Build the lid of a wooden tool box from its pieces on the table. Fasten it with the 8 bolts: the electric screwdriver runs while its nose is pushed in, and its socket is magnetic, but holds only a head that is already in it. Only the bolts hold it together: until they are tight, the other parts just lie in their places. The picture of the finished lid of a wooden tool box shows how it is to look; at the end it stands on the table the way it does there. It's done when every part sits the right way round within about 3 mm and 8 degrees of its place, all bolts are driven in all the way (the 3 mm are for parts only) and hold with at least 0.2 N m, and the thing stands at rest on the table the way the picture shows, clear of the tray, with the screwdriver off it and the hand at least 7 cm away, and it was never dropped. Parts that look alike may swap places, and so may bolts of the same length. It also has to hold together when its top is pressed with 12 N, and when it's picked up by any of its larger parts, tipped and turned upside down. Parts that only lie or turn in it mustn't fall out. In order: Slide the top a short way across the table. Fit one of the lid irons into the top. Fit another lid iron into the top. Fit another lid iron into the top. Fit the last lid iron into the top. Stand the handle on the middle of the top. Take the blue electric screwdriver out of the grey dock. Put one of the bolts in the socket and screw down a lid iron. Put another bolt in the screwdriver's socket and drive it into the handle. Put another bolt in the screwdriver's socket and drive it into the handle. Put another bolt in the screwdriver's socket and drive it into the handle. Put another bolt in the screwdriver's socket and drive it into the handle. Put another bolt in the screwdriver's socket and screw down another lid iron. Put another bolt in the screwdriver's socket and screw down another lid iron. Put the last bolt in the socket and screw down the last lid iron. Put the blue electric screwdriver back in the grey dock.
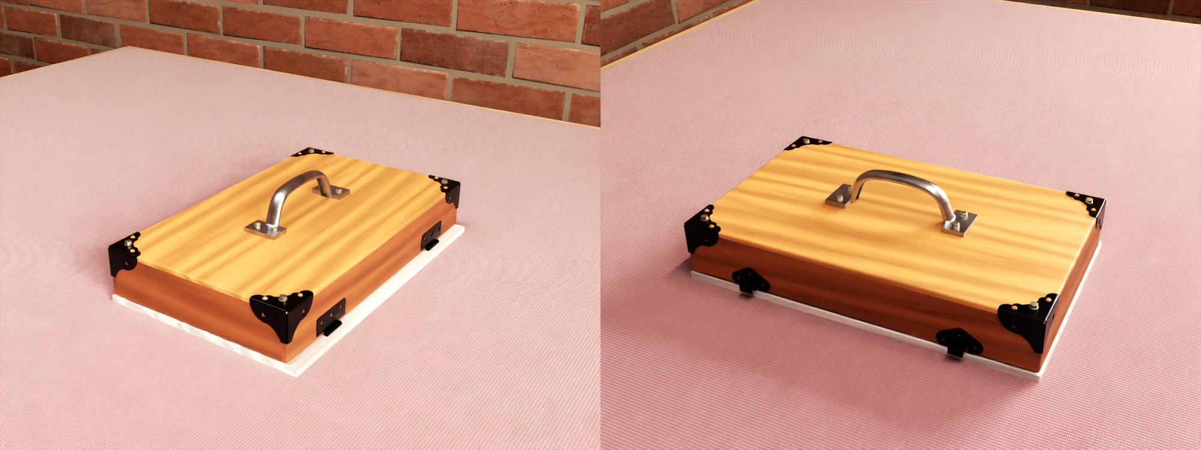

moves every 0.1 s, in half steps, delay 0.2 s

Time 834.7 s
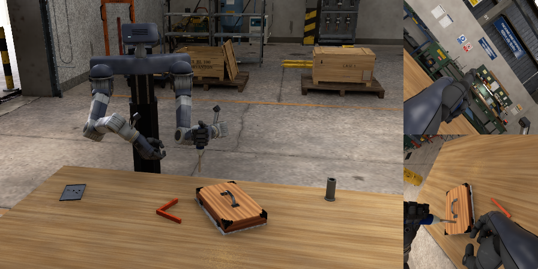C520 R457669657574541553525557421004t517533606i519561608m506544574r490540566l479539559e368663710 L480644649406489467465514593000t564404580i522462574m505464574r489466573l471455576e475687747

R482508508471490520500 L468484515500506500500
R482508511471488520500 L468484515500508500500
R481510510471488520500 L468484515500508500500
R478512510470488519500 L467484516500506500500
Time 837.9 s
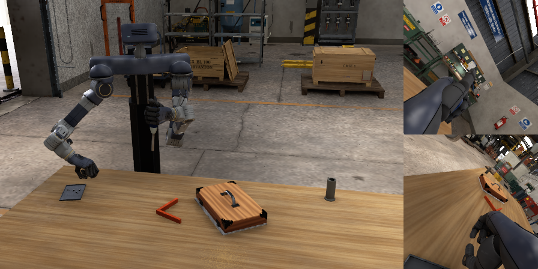C520 R361715680513599497599487506004t517533606i519561608m506544574r490540566l479539559e316676750 L432624669402482498496513599000t564404580i522462574m505464574r489466573l471455576e462690752

R455512508503470503500 L491492508499502499500
R462510509504474501500 L492494506499502499500
R468510506503480503500 L495494506500502500500
R473508506501484501500 L496494507500502500500
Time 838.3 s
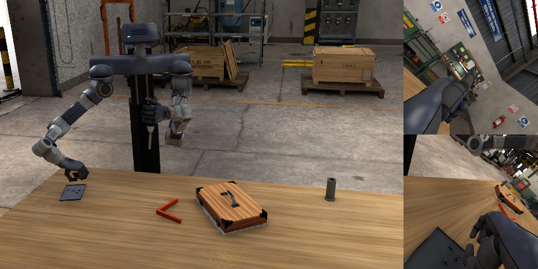C520 R352718681512599502596488526004t517533606i519561608m506544574r490540566l479539559e315671745 L429623670402482499497513599000t564404580i522462574m505464574r489466573l471455576e462690752

R481504507501488501500 L493494507
R488500505501492501500 L495494506
R495500503
hold
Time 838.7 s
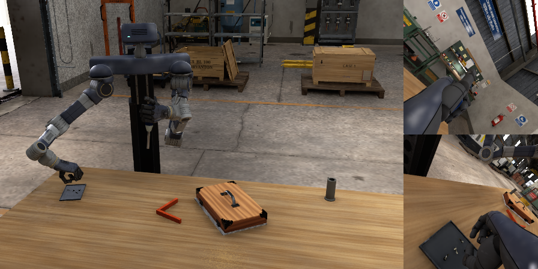C520 R346719682512599505592488536004t517533606i519561608m506544574r490540566l479539559e315669742 L427623671402482500498513599000t564404580i522462574m505464574r489466573l471455576e461690752

hold
hold
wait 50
R501508501
R501522501e503500494
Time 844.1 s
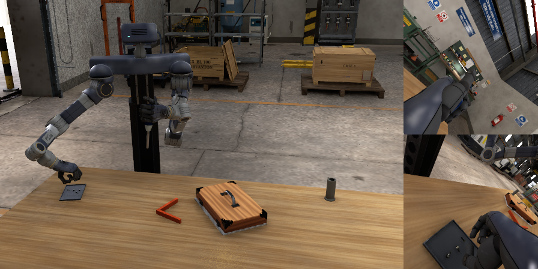C520 R345720682511599505592488537004t517533606i519561608m506544574r490540566l479539559e315668742 L427623671402482500498513599000t564404580i522462574m505464574r489466573l471455576e461690752

R501532501
R500536503
R502534504
R500528503
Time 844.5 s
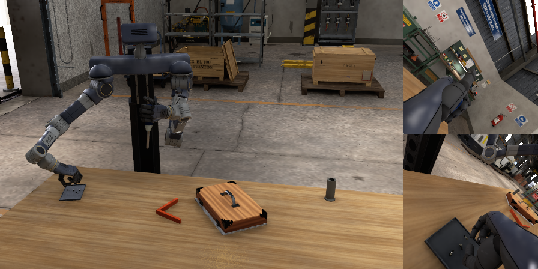C520 R345725682511599505592488537004t517533606i519561608m506544574r490540566l479539559e316670741 L427623671402482500498513599000t564404580i522462574m505464574r489466573l471455576e461690752

R501520501
R501514501
R501508501
hold
